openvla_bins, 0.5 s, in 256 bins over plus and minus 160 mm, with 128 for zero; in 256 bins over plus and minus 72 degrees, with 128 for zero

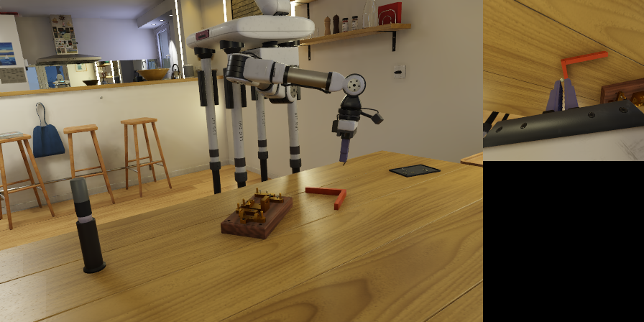R 320 -10 1091, -6 97 24, -40 20 -90, 6. Base. Camera 399, -7 -97 -24

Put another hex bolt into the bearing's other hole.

47 145 95 118 189 125 15 128 128 128
